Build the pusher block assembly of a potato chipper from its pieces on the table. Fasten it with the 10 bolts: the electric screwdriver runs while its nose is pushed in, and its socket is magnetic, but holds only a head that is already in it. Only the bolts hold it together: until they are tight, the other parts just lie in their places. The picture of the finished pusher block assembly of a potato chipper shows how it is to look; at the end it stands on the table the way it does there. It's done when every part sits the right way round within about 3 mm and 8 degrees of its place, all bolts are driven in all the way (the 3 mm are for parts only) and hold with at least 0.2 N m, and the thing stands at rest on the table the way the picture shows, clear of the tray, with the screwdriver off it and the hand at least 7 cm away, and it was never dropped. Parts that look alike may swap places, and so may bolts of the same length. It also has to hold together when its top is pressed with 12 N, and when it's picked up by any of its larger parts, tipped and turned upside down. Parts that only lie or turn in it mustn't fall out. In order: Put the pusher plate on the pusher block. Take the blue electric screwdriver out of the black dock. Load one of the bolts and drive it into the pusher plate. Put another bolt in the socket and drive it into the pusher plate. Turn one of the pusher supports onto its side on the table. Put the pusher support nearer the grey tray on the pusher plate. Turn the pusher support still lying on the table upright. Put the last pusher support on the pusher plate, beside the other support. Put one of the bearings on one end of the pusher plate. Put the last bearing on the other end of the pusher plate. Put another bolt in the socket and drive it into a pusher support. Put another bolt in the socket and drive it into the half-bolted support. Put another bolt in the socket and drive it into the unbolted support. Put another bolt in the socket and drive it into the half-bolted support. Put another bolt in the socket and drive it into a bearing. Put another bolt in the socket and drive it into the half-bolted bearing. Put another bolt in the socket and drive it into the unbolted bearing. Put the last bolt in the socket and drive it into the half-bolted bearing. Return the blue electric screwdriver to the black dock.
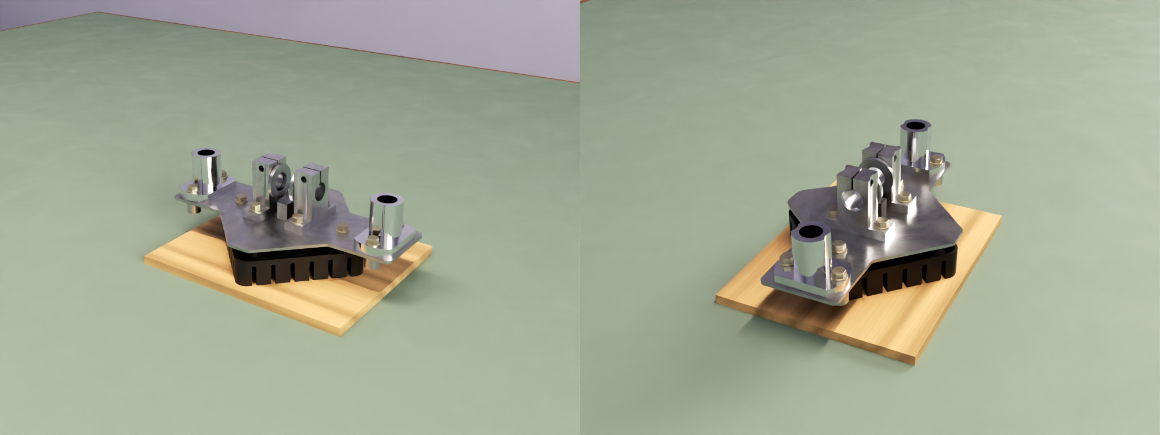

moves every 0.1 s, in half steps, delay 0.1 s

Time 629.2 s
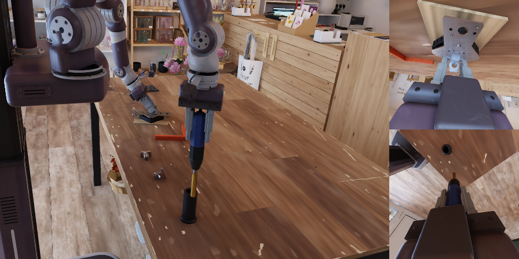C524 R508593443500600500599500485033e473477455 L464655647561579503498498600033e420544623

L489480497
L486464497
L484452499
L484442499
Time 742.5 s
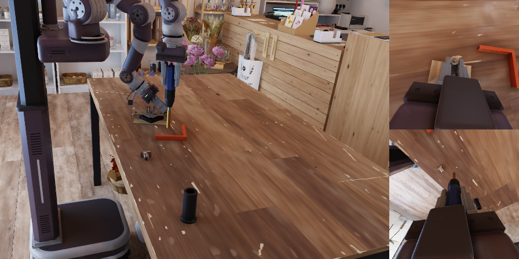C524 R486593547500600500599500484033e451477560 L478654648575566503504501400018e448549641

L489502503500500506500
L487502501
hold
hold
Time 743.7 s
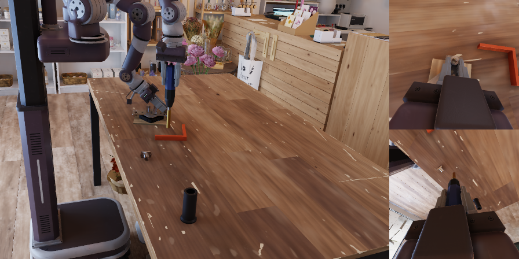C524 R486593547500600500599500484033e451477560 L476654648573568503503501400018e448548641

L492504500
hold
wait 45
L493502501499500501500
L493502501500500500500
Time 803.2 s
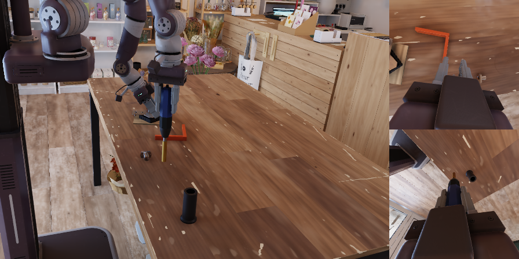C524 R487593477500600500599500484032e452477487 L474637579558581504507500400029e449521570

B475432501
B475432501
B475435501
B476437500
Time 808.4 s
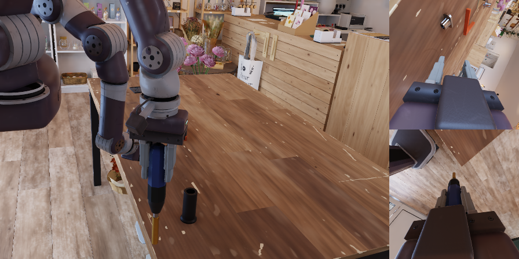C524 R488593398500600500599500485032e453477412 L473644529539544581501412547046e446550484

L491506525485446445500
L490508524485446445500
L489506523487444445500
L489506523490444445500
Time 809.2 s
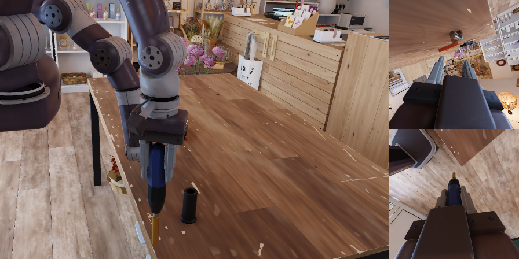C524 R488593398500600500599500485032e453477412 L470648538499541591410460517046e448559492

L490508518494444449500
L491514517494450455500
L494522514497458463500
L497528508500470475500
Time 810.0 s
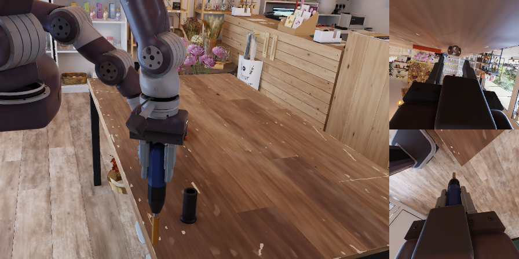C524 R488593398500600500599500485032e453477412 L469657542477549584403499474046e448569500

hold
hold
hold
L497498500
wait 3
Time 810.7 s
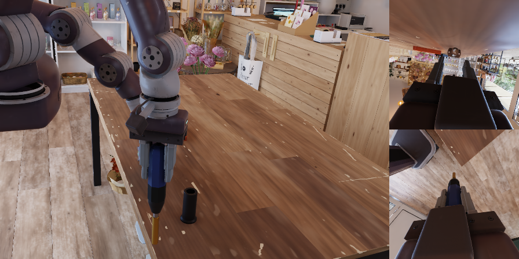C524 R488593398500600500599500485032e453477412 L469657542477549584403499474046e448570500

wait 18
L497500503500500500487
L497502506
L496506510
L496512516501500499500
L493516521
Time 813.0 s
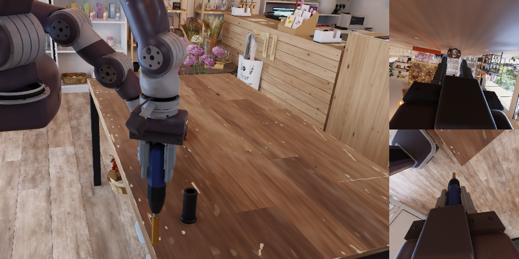C524 R488593398500600500599500485032e453477412 L469659543477549584403499474033e447572501

L491518525
L493516524500502500500
L493514518
L494510514
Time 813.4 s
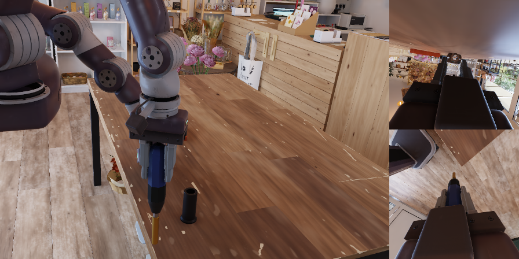C524 R488593399500600500599500485032e453477412 L468662548477548585403499475033e446575504

L496506510
L497502506
hold
L496498501
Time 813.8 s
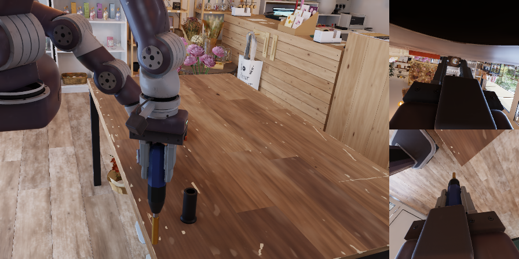C524 R488593398500600500599500485032e453477412 L467664550478548585403499475033e445576505

hold
hold
L499498501500500500467
hold
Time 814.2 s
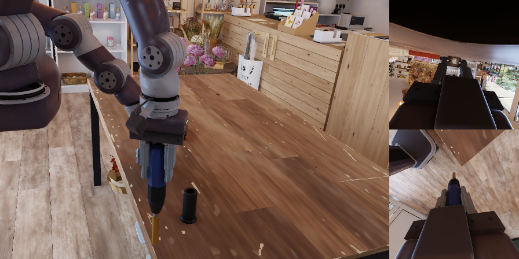C524 R488593398500600500599500485032e453477412 L467664550478548585403499475032e445576505

hold
hold
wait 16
L499488501e511486497
L499474501
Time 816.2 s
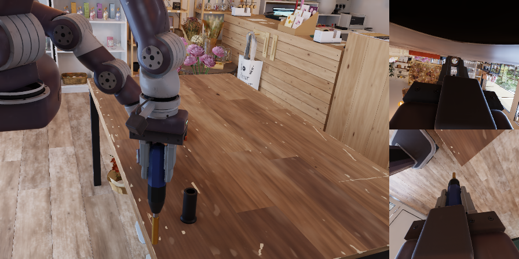C524 R488593398500600500599500485032e453477412 L467664550478548585403499475018e446575505

L497454500
L496436499
L497422500
L497414503
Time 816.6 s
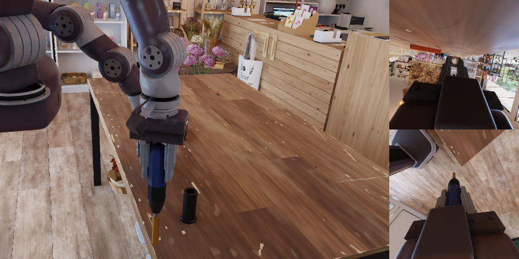C524 R488593398500600500599500485032e453477412 L467653550479549585403500476018e451560504

L497416503
L496426504
L496444504
L496464501
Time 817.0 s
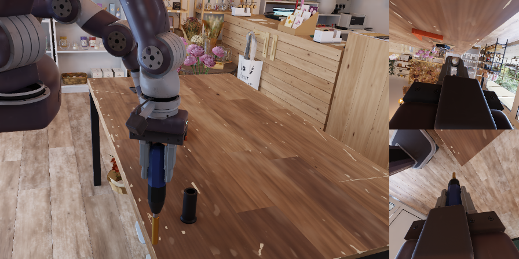C524 R488593398500600500599500485032e453477412 L467637550478549585403500475018e453545504

L496482501
hold
hold
hold
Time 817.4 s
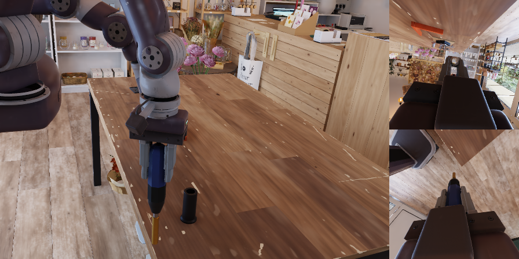C524 R488593398500600500599500485032e453477412 L467634550478548585403499475018e453543504

L497498500
B502501500
B509506500
B519514500
B530521500
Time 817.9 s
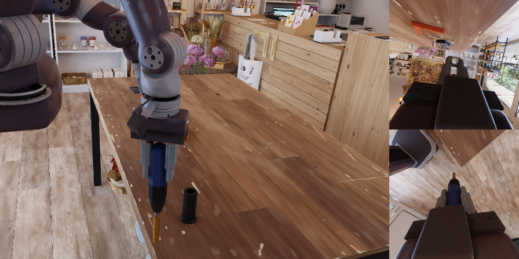C524 R490593401500600501599500485032e455477416 L469634553478548585403500475018e455543508

B540527500
B547532500
B550535500
B552537500
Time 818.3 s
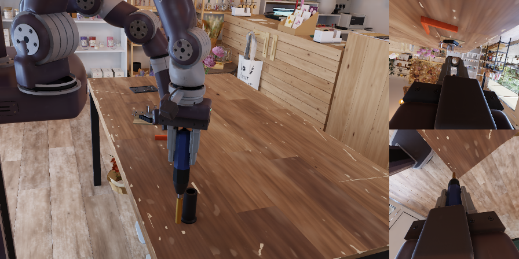C524 R504593422500600500599500485032e468477435 L482635573478548585403499475018e468543527

B553537500
B550535500
B544530500
B537525500
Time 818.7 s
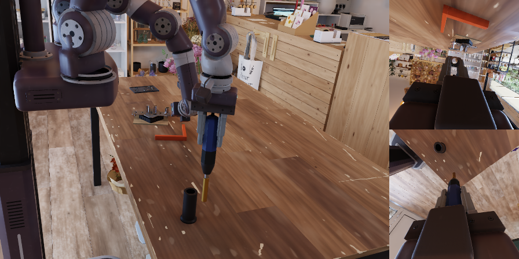C524 R518593443500600500599500485032e482477456 L496635595478548585403499475018e482543548

L496496496501500499500 B528519500
B517512500
hold
hold
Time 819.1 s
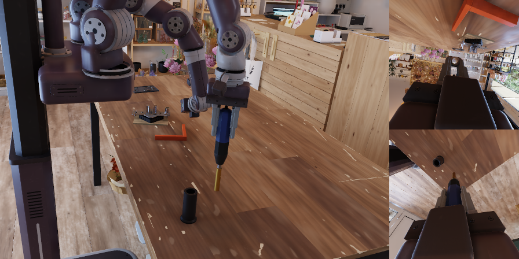C524 R524593451500600500599500485032e487477464 L502635603478548585403500475018e488543556

hold
hold
hold
hold
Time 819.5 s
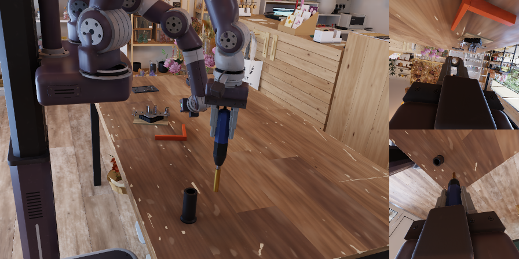C524 R523593450500600500599500485032e487477464 L502634602478548585403500475018e487543556

hold
hold
L496496499
hold
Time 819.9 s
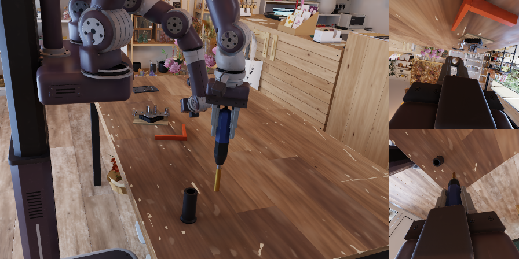C524 R523593450500600500599500485032e487477464 L502634602478548585403500475018e487543556

hold
hold
hold
hold
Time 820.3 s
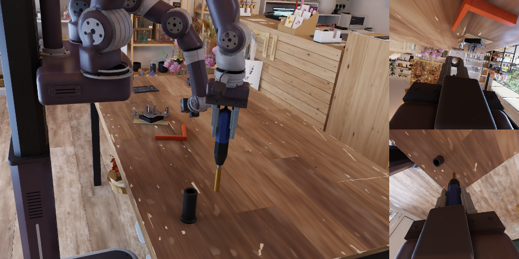C524 R523593451500600500599500485032e487477464 L502634602478548585403500475018e487543556

hold
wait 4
L493498504497502506500
L487500510493502516500
L475502520486504531500
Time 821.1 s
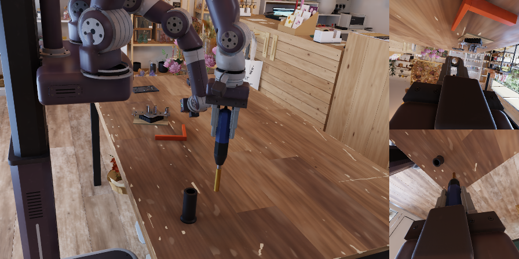C524 R523593450500600500599500485032e487477464 L501634602477549584403496476018e488543557

L462502530479508544500
L450502535470512555500
L442504538463512562500
L436506541457514562500
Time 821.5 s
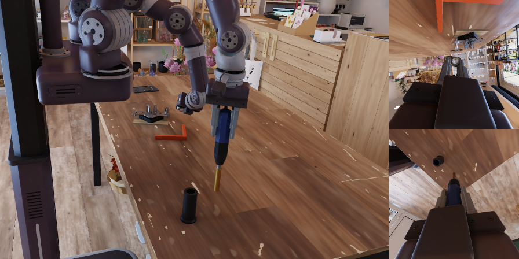C524 R523593451500600500599500485032e487477464 L493635609465553577410460486018e489540566

L433504544455514559500
L435506545449516556500
L439510547443516554500
L439512547441516545500
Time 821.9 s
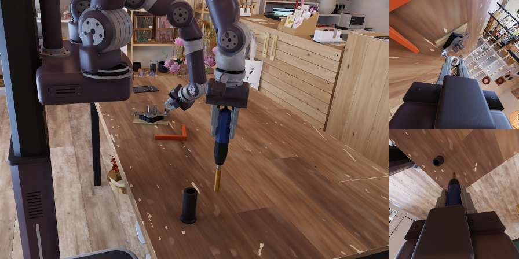C524 R523593451500600500599500485032e487477464 L480637618448560561435426517018e488537581

L436512549436516541500
L435508548433518535500
L435508545432520528500
L436506547429522520500
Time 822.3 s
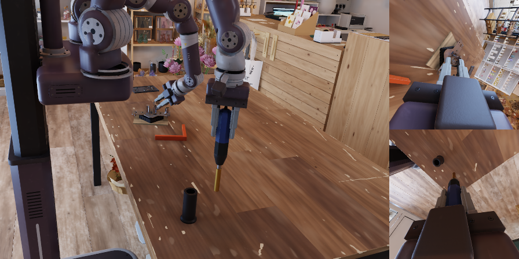C524 R523593451500600500599500485032e487477464 L466640628436567538461430560018e483535600

L435506551428524513500
L433506552428528504500
L436510552432530497500
L443518548442528493500
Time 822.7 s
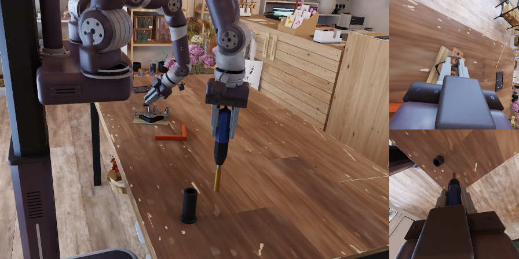C524 R523593451500600500599500485032e487477464 L453642638436576512479469593018e470532619

L452528537453524493500
L467534524470518493500
L483536511484512496500
L493530501494506497500
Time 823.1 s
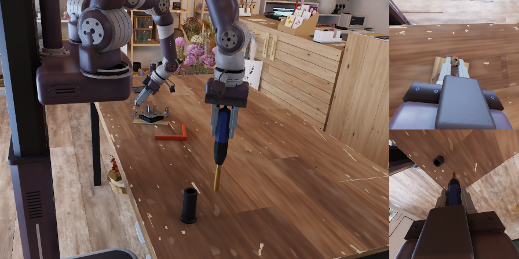C524 R523593451500600500599500485032e487477464 L445648646441581497493498600018e462538627

L499520499499502499500
L499510499
L499502499
hold
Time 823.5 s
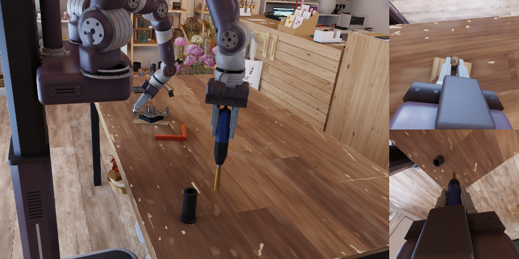C524 R523593451500600500599500485032e487477464 L444652646442581497495500600018e462541628

hold
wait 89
L497500500
L496500501
L496500501
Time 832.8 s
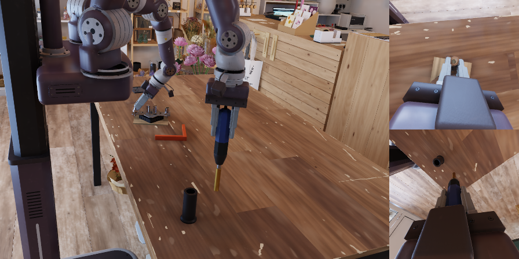C524 R523593451500600500599500485032e487477464 L444652646442581497495500600018e462541628

L497502500
L497504500
L496506501
L496506501
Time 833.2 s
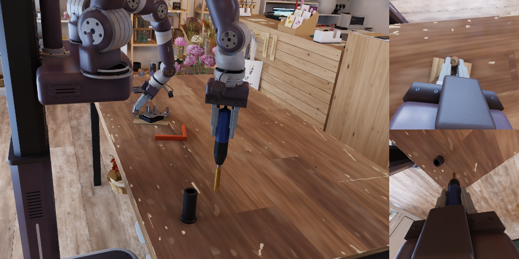C524 R523593451500600500599500485032e487477464 L444653646442581497495500600018e462542628

L497504500
L499504499
hold
hold
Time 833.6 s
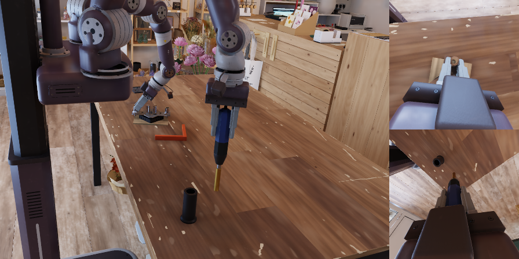C524 R523593451500600500599500485032e487477464 L444655646442581497495500600018e462544628

hold
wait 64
L497500500500500500514
L497500500500500500511
hold
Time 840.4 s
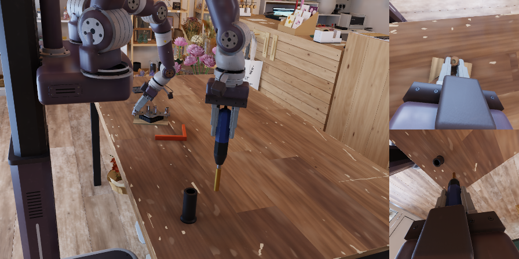C524 R523593451500600500599500485032e487477464 L444655646442581497495500600032e462544628

hold
L499498499
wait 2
L499496501
L499494501
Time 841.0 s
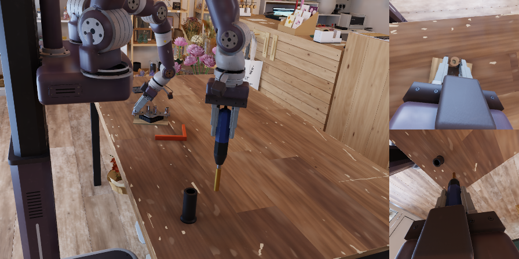C524 R523593451500600500599500485032e487477464 L444655646442581497495500600029e462543628

L501490501
L504480499
L508464497
L511450497
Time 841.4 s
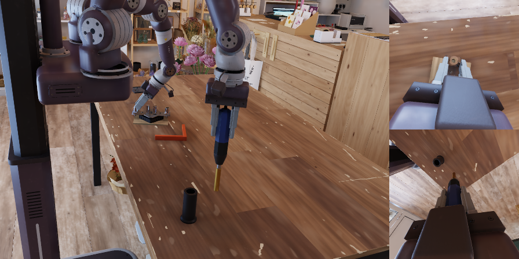C524 R523593451500600500599500485032e487477464 L445650646442581497495500600029e462539628

L513440499
L511442500
L506454500
L500472500
